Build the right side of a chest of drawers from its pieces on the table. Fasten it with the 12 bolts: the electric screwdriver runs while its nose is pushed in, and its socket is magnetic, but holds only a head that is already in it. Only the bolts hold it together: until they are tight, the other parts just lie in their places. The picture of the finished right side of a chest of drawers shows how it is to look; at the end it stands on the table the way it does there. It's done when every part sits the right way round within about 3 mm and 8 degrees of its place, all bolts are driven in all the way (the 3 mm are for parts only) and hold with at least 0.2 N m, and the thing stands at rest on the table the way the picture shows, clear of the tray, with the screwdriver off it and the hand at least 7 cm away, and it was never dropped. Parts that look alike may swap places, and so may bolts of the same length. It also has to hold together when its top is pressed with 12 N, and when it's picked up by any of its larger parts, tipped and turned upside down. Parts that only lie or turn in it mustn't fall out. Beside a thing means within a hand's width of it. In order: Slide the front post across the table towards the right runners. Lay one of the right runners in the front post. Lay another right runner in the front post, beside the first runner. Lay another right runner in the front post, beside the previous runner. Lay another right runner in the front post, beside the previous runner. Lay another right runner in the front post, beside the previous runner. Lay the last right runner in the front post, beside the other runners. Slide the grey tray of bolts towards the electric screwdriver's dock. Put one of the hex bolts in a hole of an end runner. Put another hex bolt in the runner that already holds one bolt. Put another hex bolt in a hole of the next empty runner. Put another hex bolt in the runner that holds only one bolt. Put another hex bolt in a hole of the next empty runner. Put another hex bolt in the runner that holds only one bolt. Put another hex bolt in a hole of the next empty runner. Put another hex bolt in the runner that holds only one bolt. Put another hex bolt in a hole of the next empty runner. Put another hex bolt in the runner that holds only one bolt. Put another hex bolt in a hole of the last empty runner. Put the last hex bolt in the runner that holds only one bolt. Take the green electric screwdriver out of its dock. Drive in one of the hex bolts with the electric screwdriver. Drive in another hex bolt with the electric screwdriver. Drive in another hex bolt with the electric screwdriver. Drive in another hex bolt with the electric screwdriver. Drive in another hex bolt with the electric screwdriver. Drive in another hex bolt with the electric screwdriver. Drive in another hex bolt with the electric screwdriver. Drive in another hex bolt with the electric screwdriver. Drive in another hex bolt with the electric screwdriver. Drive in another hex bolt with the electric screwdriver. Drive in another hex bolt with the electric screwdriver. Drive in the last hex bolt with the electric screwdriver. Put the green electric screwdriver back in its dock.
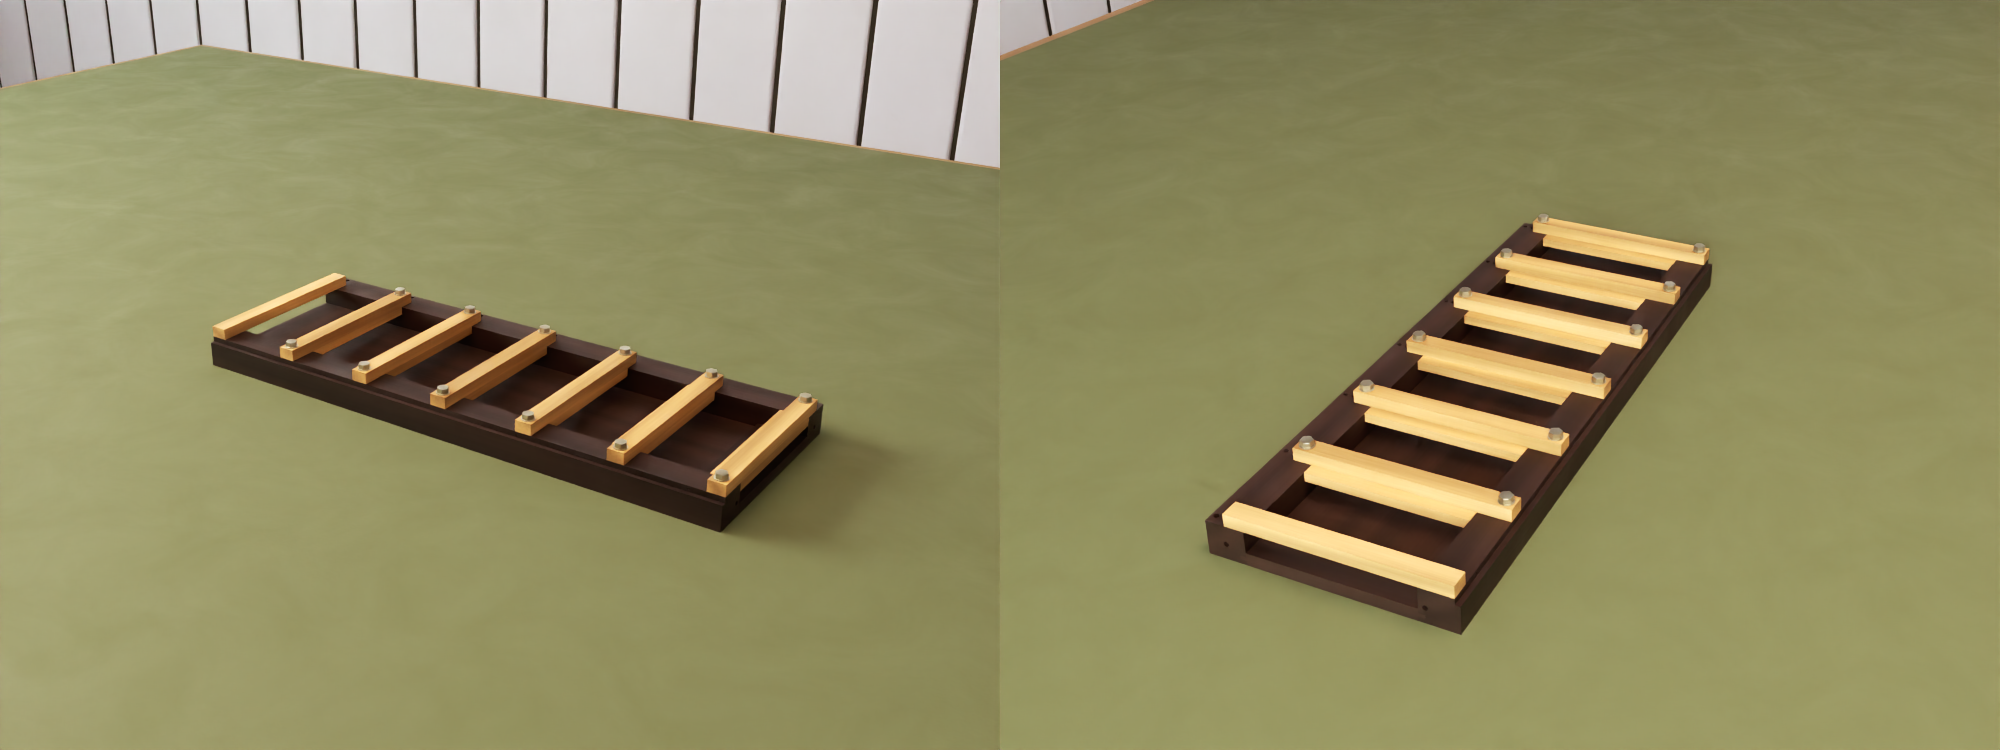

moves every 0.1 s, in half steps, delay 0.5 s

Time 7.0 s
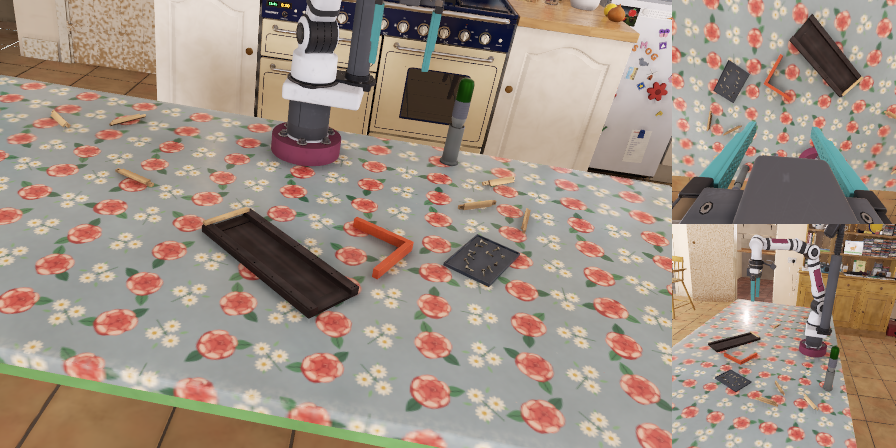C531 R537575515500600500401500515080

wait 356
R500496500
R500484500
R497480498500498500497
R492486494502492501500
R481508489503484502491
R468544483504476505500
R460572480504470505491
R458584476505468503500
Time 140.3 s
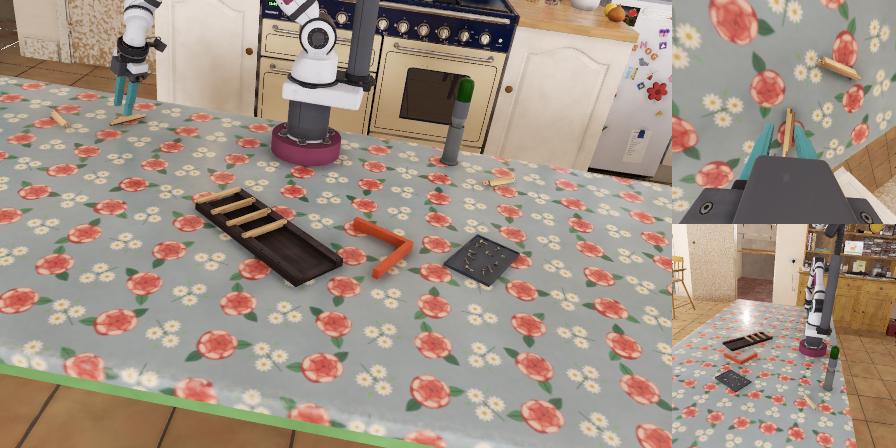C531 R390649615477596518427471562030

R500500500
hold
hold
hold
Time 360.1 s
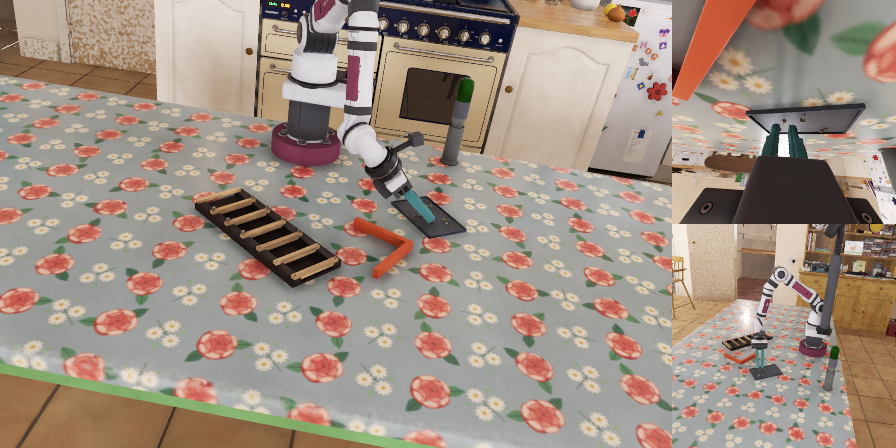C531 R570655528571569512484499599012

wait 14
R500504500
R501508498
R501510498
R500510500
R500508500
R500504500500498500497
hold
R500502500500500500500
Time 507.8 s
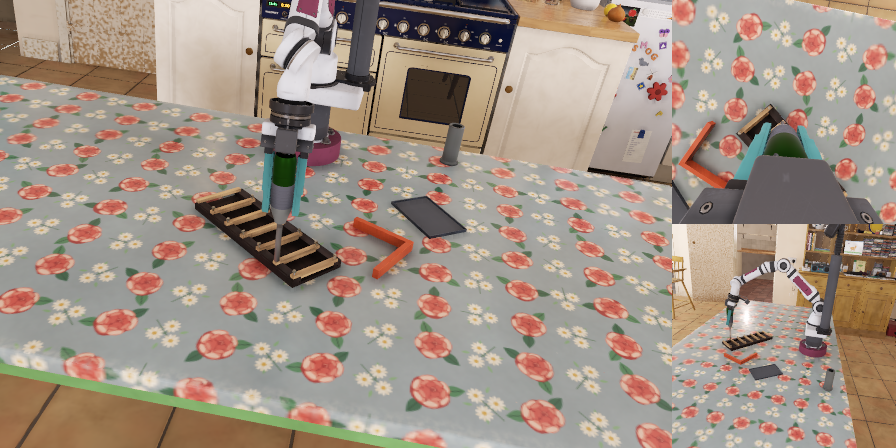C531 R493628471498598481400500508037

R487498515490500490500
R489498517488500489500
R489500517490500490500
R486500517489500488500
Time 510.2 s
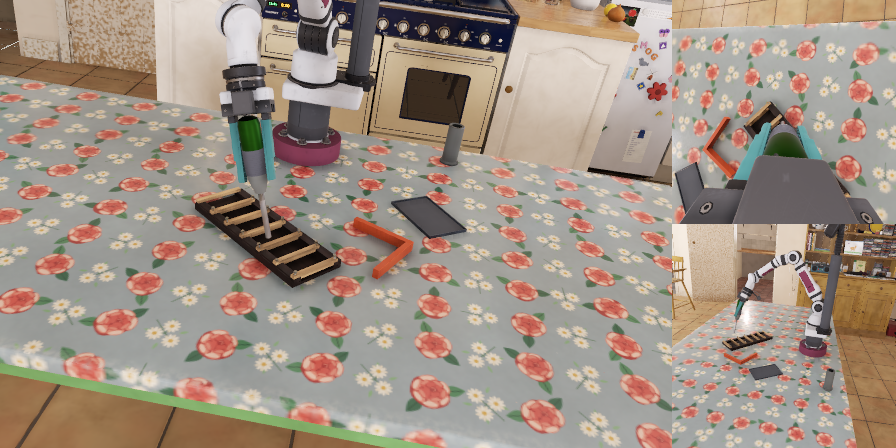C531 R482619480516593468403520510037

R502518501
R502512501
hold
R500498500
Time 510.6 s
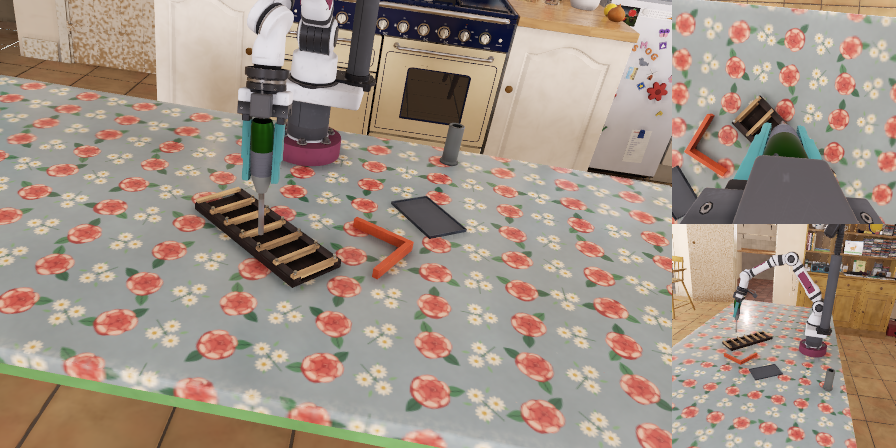C531 R484620480498598478401502515037

hold
hold
hold
hold
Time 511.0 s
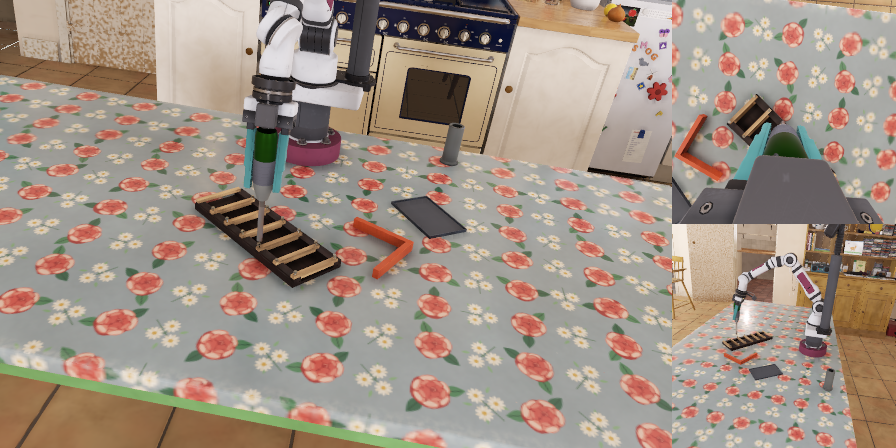C531 R484623480497598478401500515037

hold
hold
hold
hold
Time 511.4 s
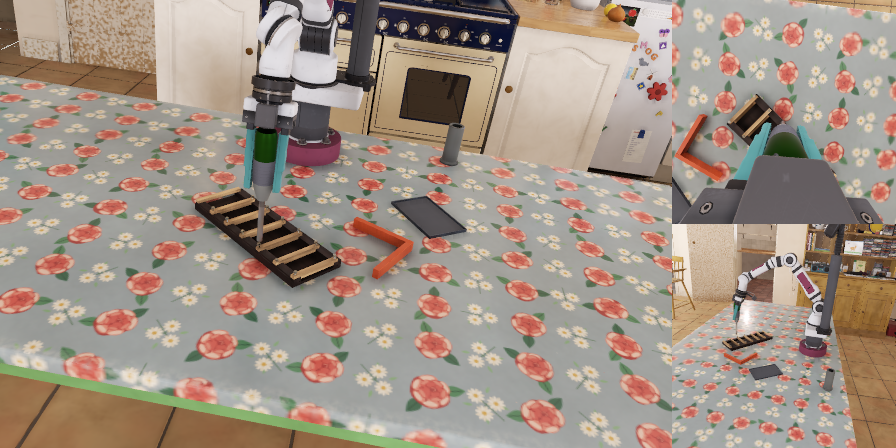C531 R484623480497598478401500515037

hold
hold
hold
hold
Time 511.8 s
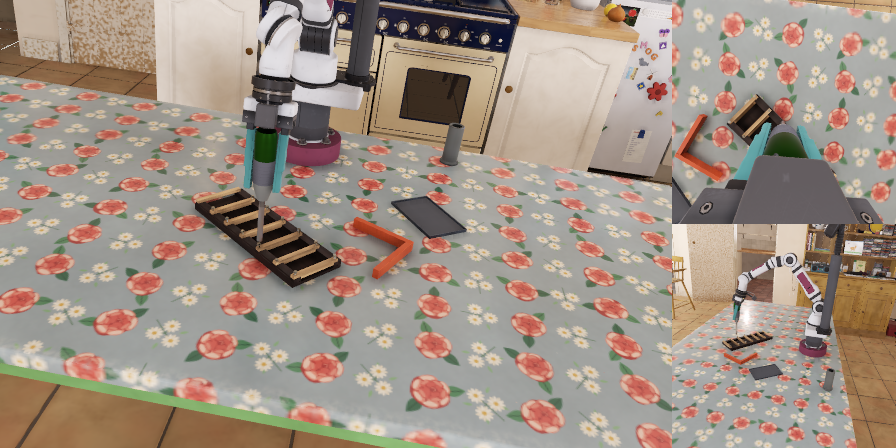C531 R484623480497598478401500515037

hold
hold
hold
hold
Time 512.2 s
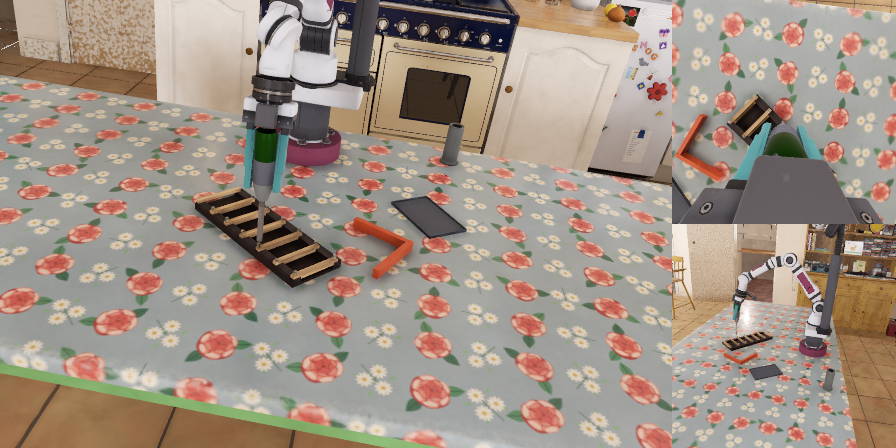C531 R484623480497598478401500515037

hold
hold
hold
hold
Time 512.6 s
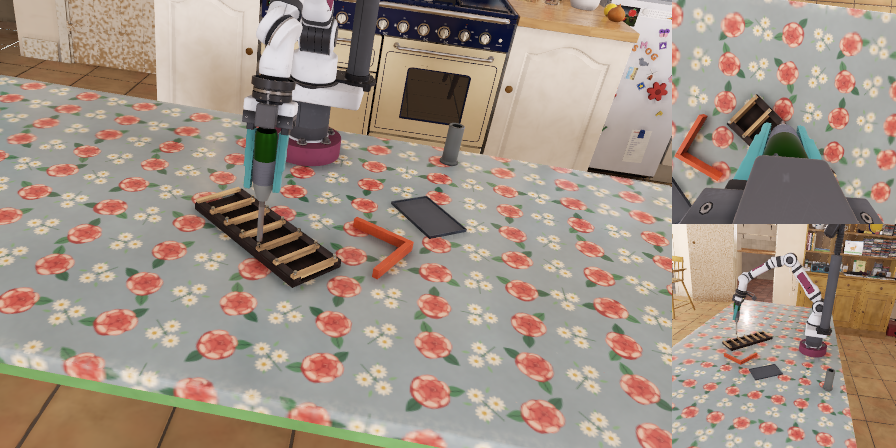C531 R484623480497598478401500515037

hold
hold
R499500504
R498502506
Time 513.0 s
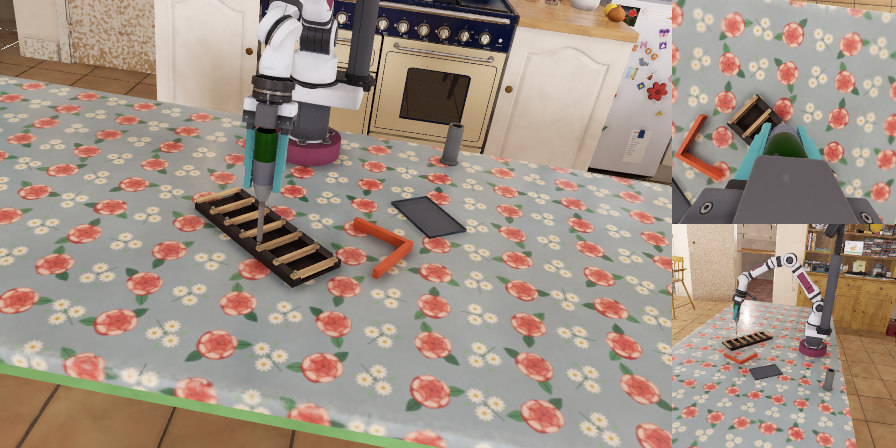C531 R484623480497598478401500515037

R497504508
R499506509
R500506507
R501504503
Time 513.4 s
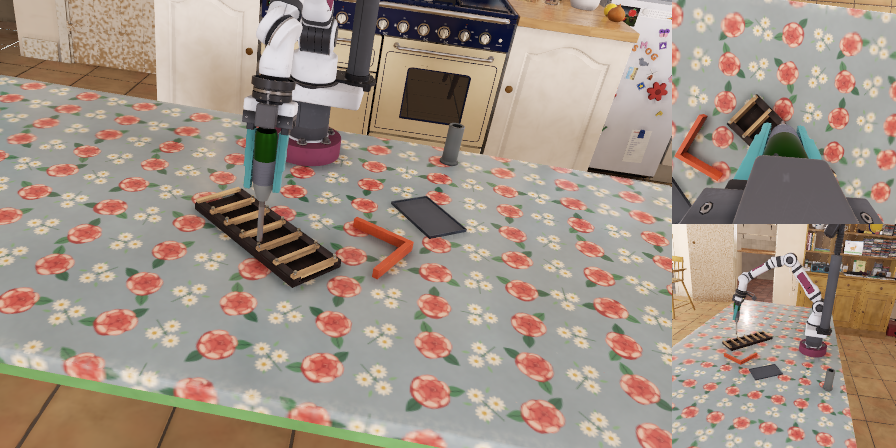C531 R484623480497598478401500515037

R500504500
R498502499
R498502499
R500502500
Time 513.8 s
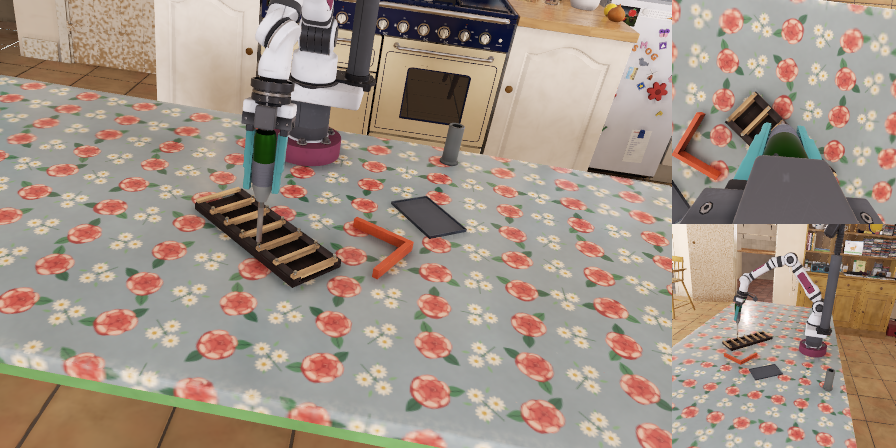C531 R484625481497598478401500515037

hold
R503502499
R503504499
hold
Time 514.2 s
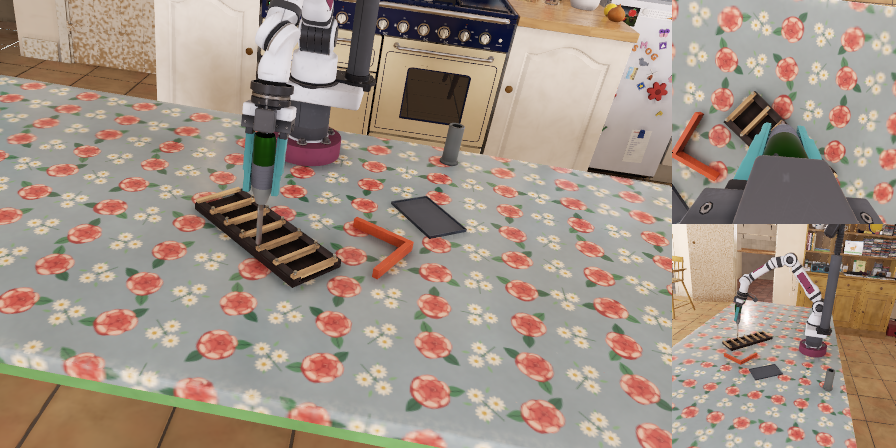C531 R484626481497598478401500515037

R502504501
R502506501
R502506501
R502506501
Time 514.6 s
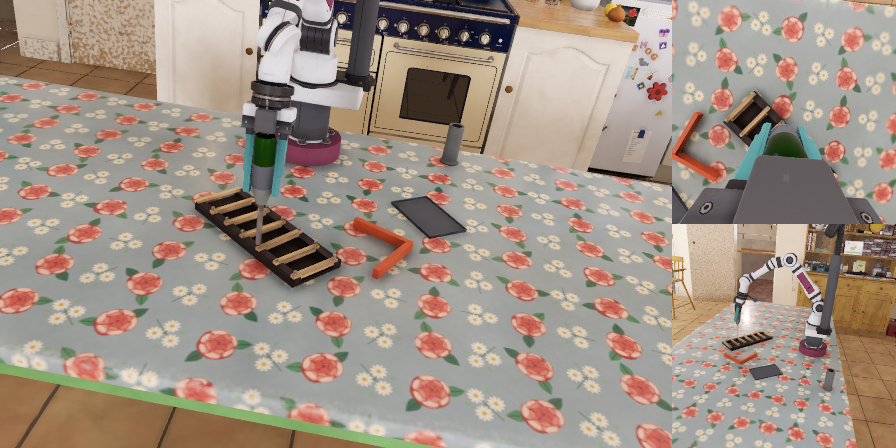C531 R484626481496598478401500515037

R502506501
R502508501
hold
hold
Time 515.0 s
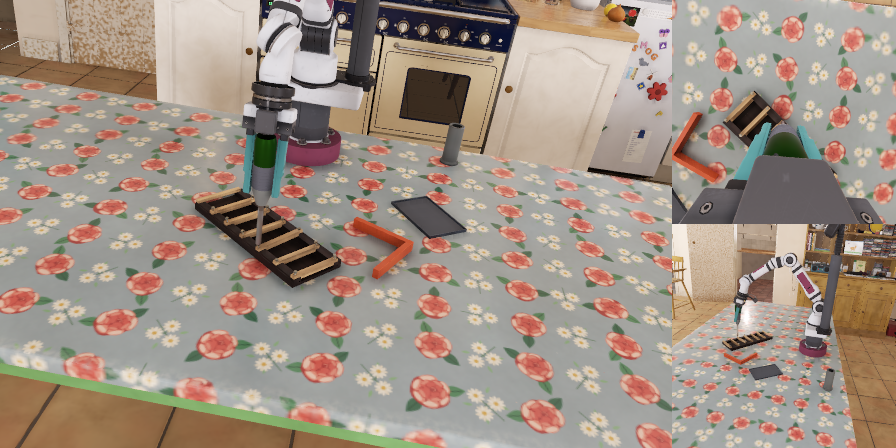C531 R484626481496597478401499515037

R503508499
hold
hold
hold
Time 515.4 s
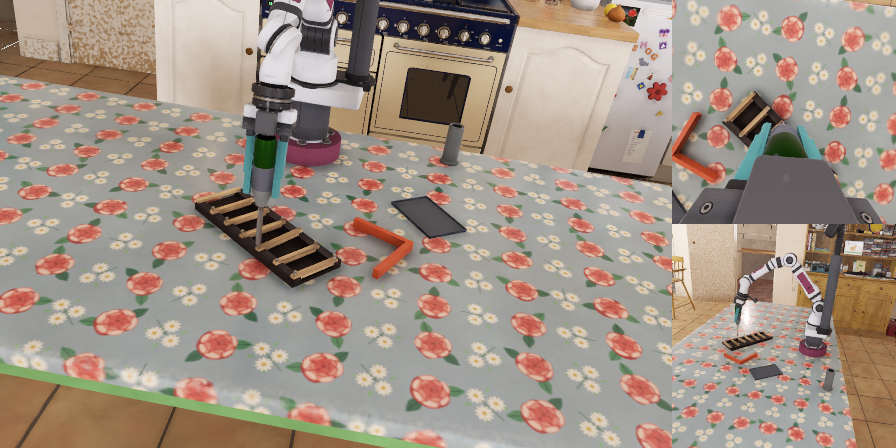C531 R484627481496597478401499515037

hold
hold
hold
hold
hold
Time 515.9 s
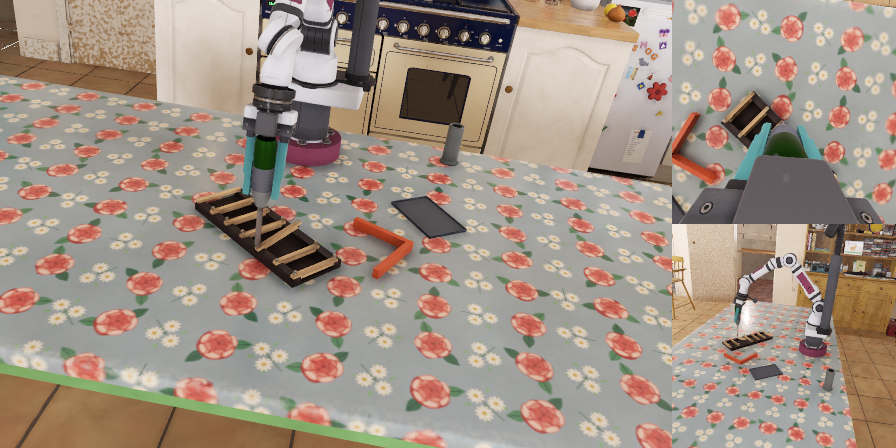C531 R484627481495597478401498515037

hold
hold
hold
hold
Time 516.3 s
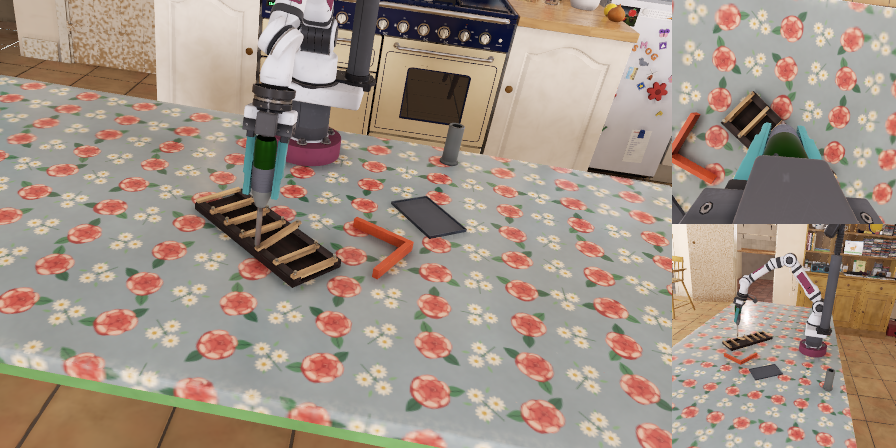C531 R483627481495597478401498514037

hold
hold
hold
hold
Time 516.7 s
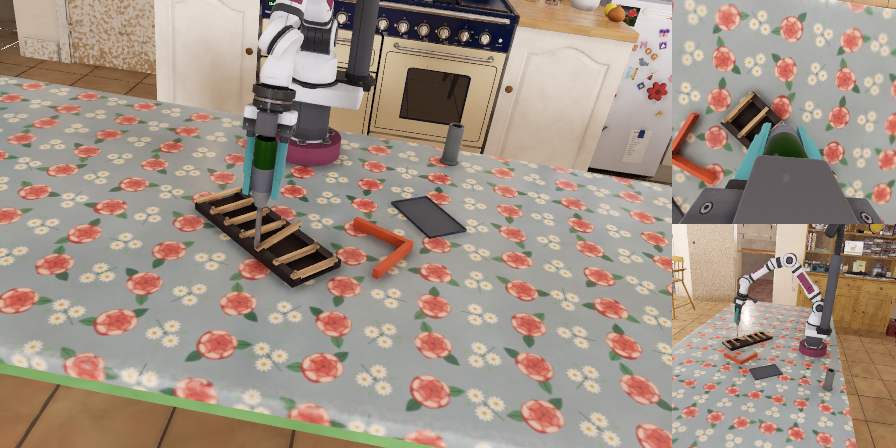C531 R483627481495597478401498514037

hold
hold
hold
hold
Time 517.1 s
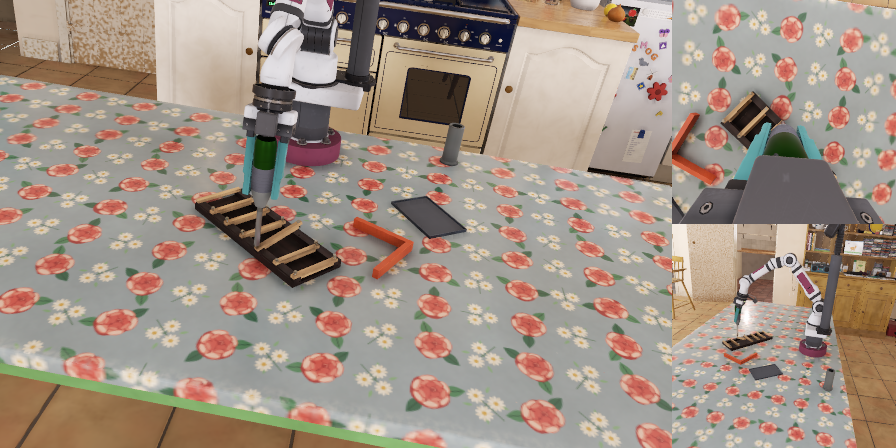C531 R483627481495597478401498514037

hold
hold
hold
hold
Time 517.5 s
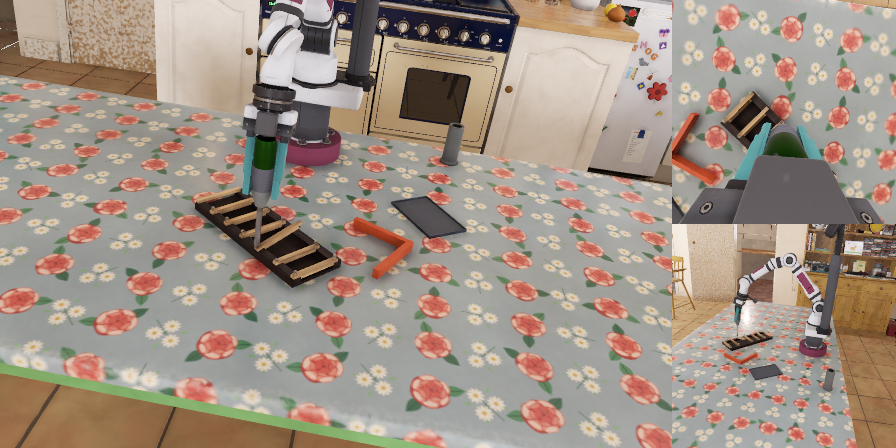C531 R483627481495597478401498514037

R505504503
R505500503
R504500501
R504500501
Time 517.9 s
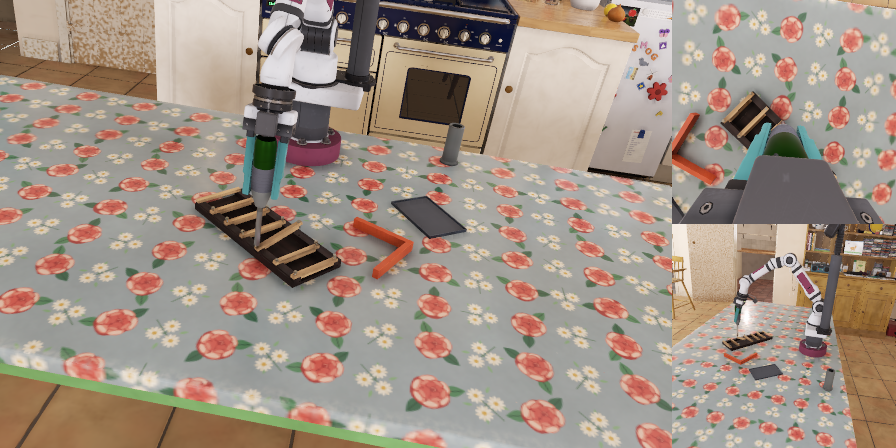C531 R484627481495597478401498514037

R503498502
R503498502
R502498501
R500496500
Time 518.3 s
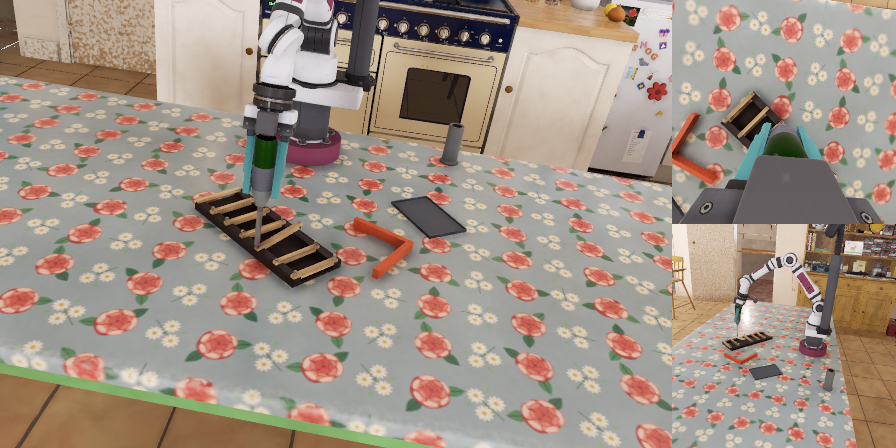C531 R484626481495597478401498514037

R500494500
hold
R500490500
R500488500
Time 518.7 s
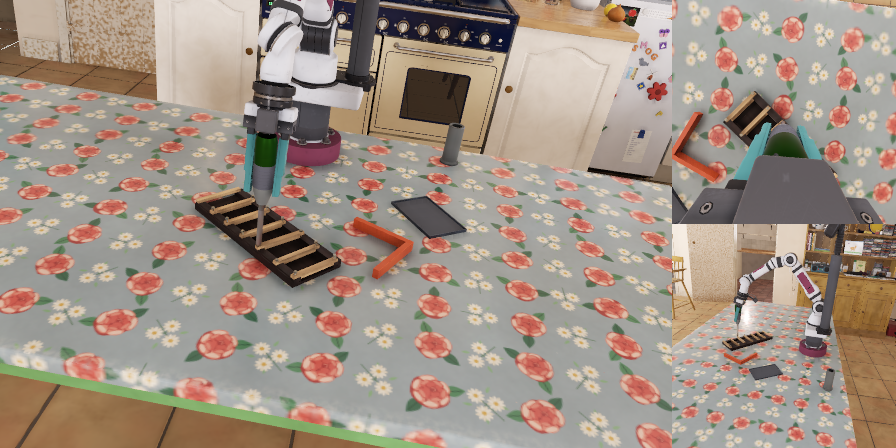C531 R484626482496598478401500515037

R499488497
R501490496
R499494494
R498496492
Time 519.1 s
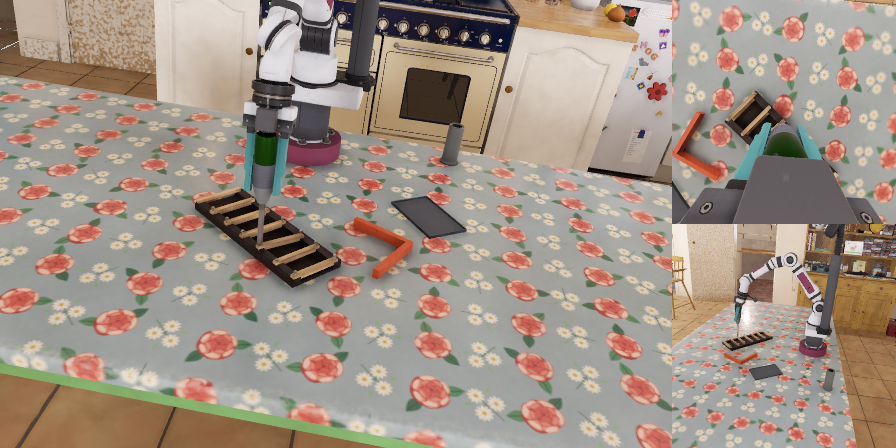C531 R484625482497598478401500515037

R500496493
hold
hold
hold
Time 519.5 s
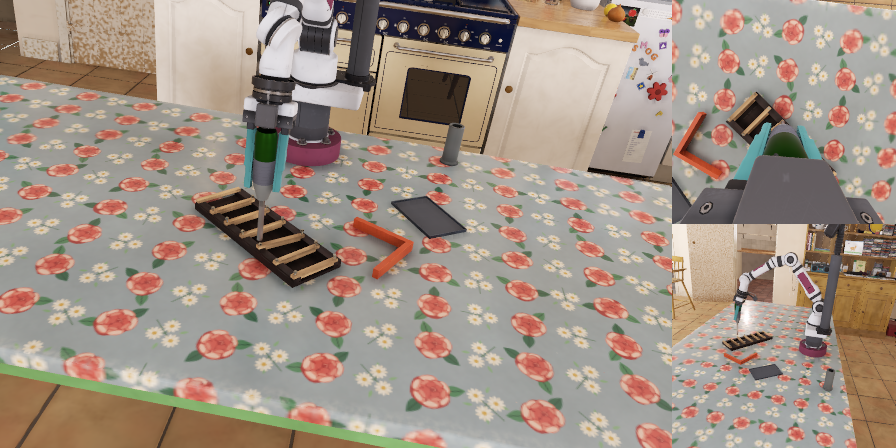C531 R484623481497598478401500515037

hold
hold
hold
hold
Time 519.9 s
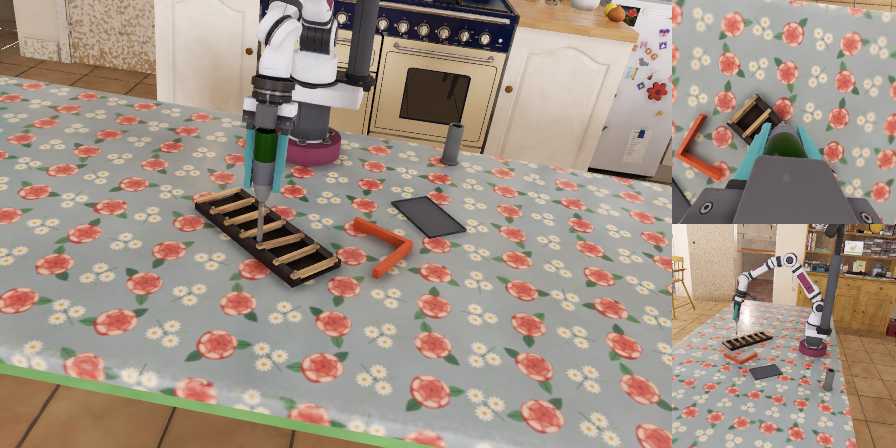C531 R484623480497598478401500515037

hold
hold
hold
hold
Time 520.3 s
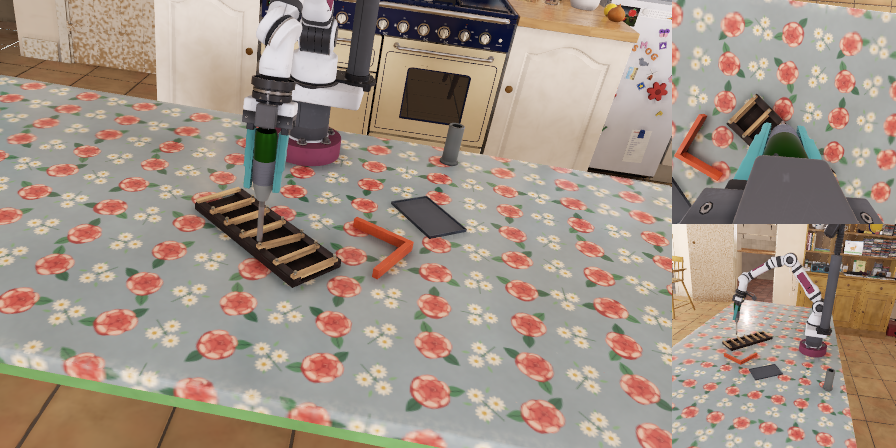C531 R484623480497598478401500515037

hold
hold
hold
hold
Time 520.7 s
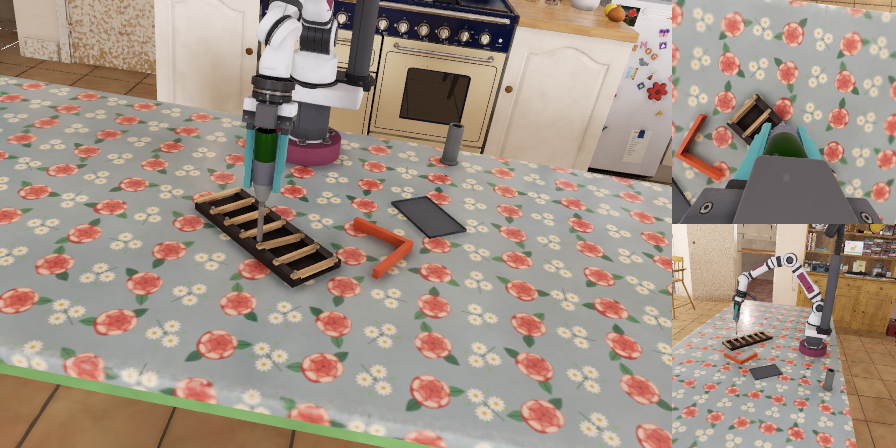C531 R484623480497598478401500515037

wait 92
R505498503
R515498510502498501500
R531500519502494501500
R553500529500492500500
R567500536501490498500
R564504534501488498500
R548510525501490498500
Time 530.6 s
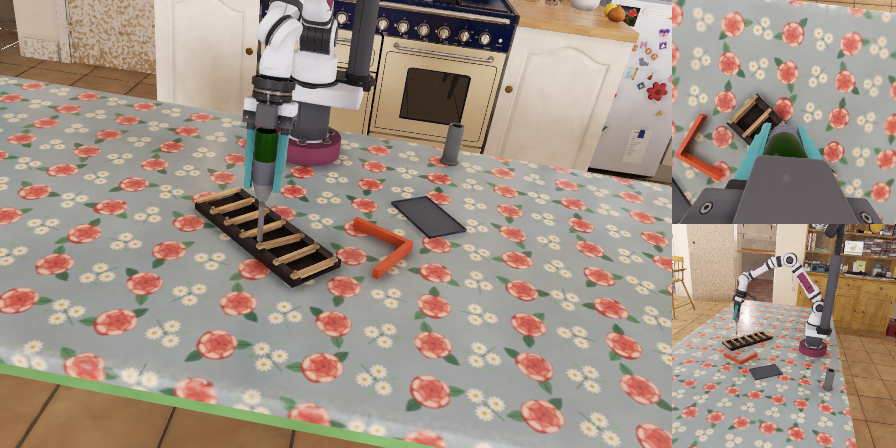C531 R485623480497598478401500514037

R527510514
R511508505
hold
hold
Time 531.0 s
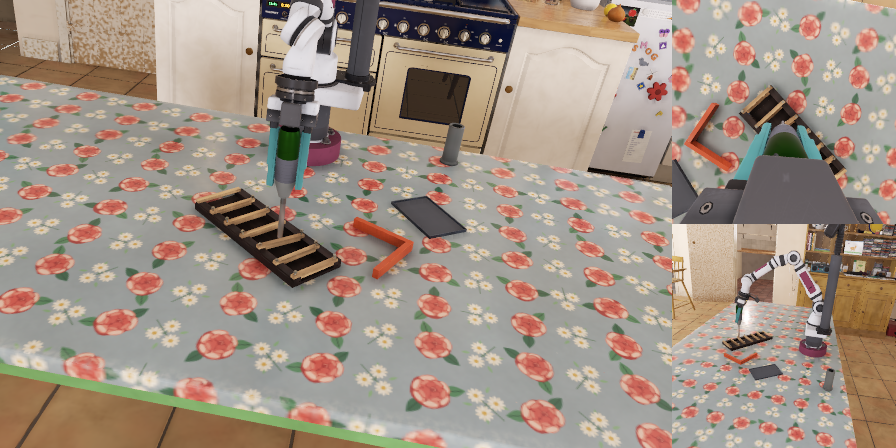C531 R497624487498598478400499508037

hold
hold
hold
hold
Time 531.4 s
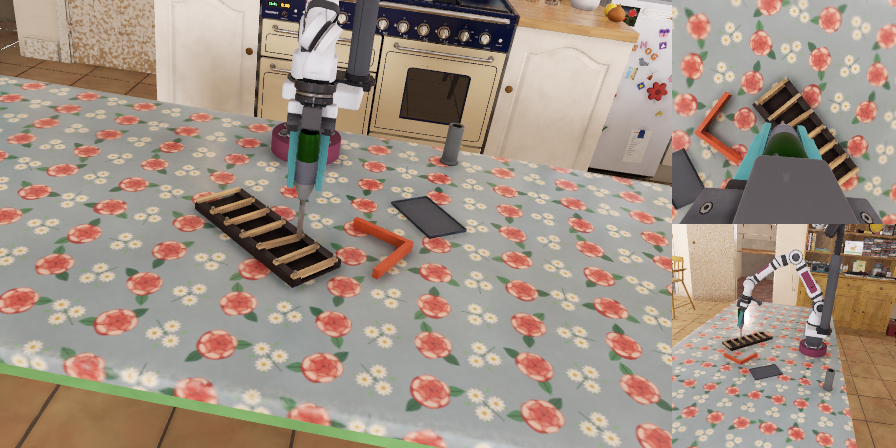C531 R502626489499598478400500505037

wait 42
R499500502
R498504503
R498508503
R498510503
R498506503
R497502505500498500500
R497498505
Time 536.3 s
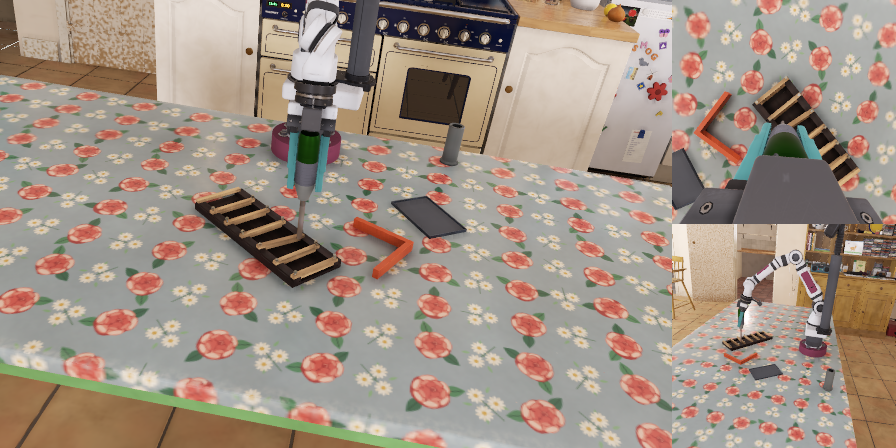C531 R502627490499598478400500505037

R497498505
hold
R499498502
R497496501
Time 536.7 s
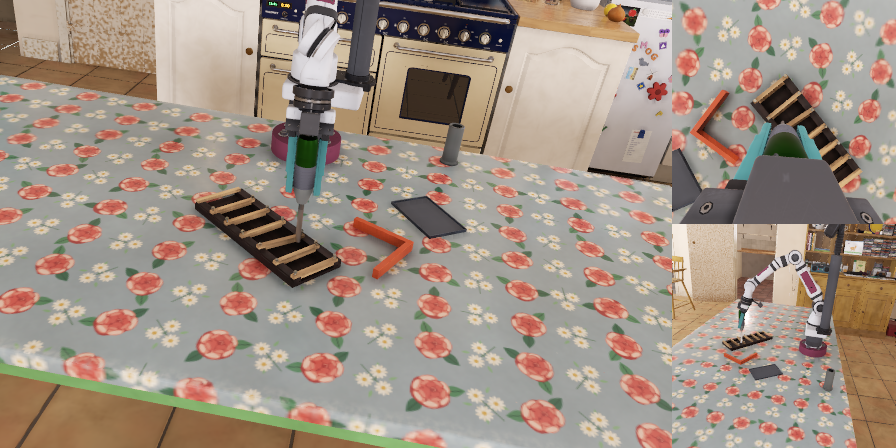C531 R501629490499598478400500504037

R496496502
R498498503
hold
R499498502
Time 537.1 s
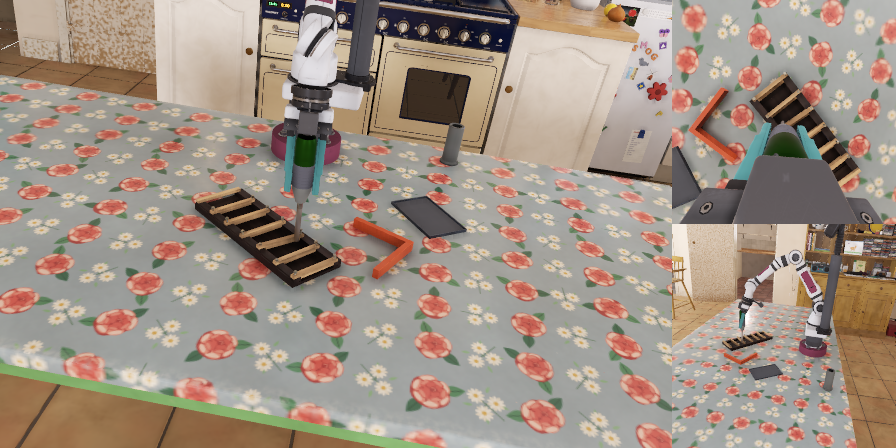C531 R501629491499598478400500504037

hold
R499498502
R499498502
hold
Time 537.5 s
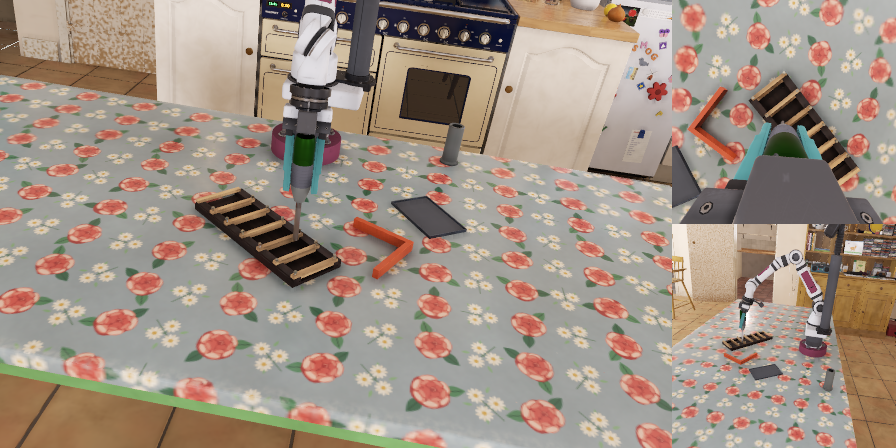C531 R500629492499598478400500504037

R500496500
R501496498
R504496498
R504498498
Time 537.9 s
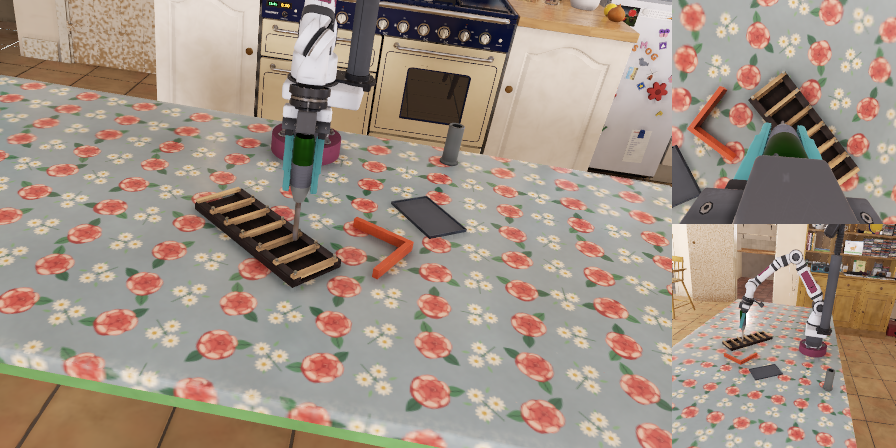C531 R500629492499598478400500504037

R501498498
hold
hold
hold
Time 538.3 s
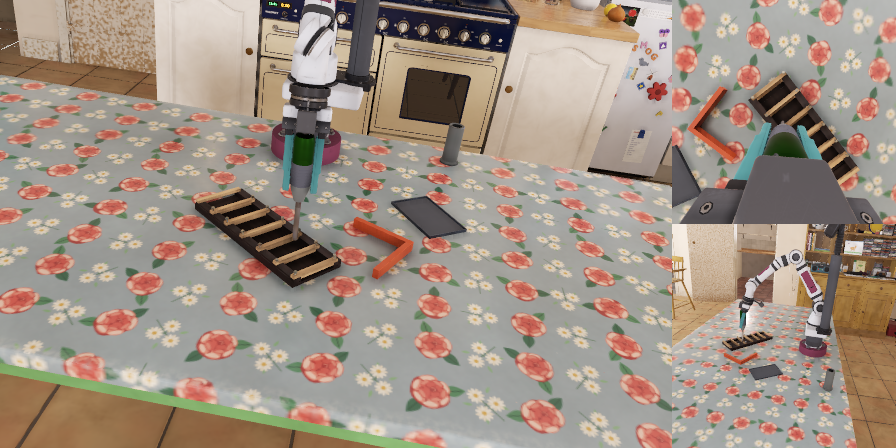C531 R500629492499598479400500504037

hold
hold
hold
hold
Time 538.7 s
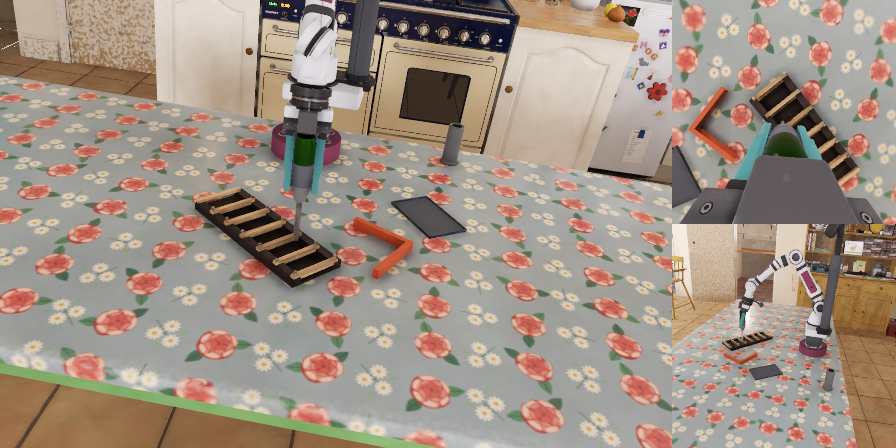C531 R500629491499598478400500504037

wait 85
R500494500
R501490498
R499482497
R498470496500502500500
R482468488500506500500
R459476472500508500500
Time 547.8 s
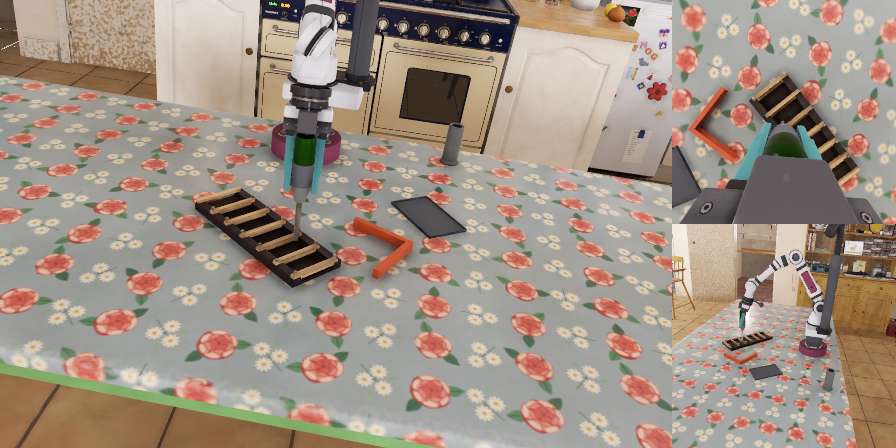C531 R500628491499598478400500504037

R441486462500510500500
R431496456499512502500
R443504463499510502500
R467506478499506502500
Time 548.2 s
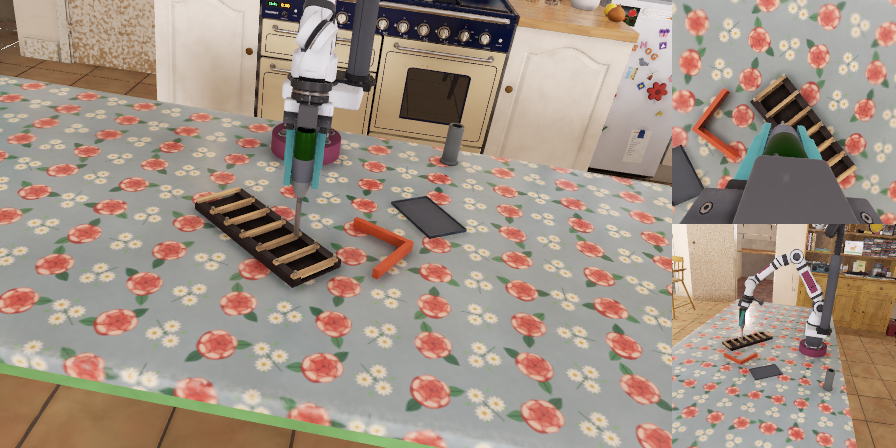C531 R500624490499598478400500505037

R485504490499504502500
hold
hold
hold
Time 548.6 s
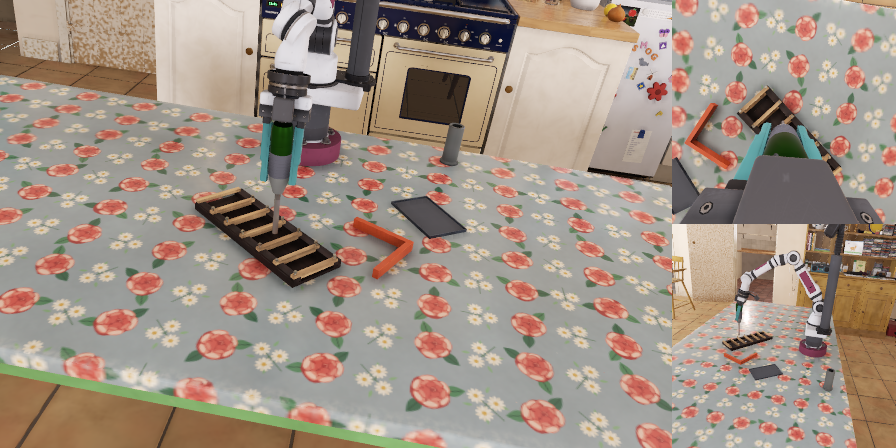C531 R487622482498598479401500513037

hold
hold
hold
hold
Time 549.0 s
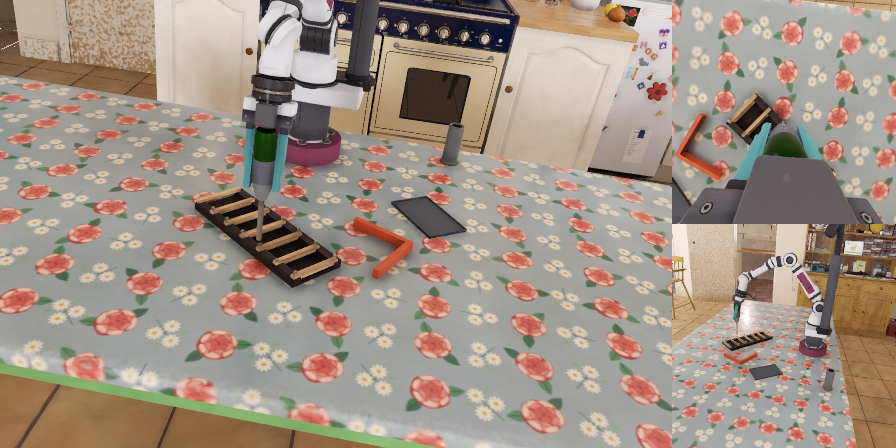C531 R484623480497598479401500515037

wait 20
R501502503
R503504507
R502506508
R503506507
R501504503
R500504500
hold
R501502498
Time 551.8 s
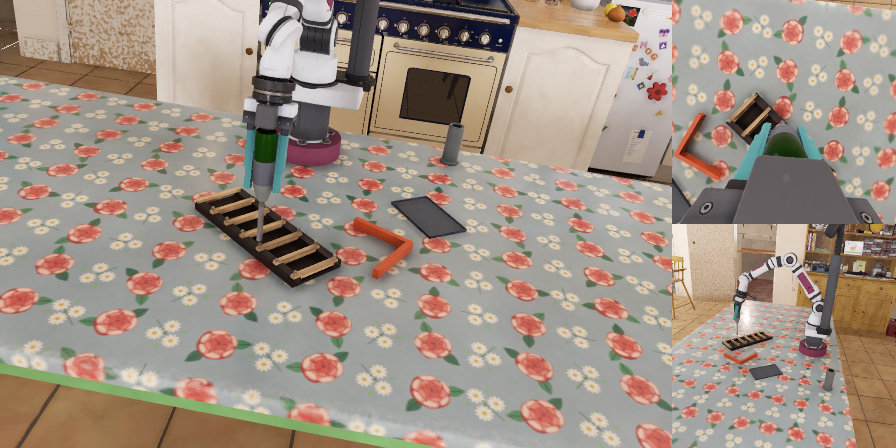C531 R484624481497598479401500515037

R498502499
R498502499
R500502500
hold
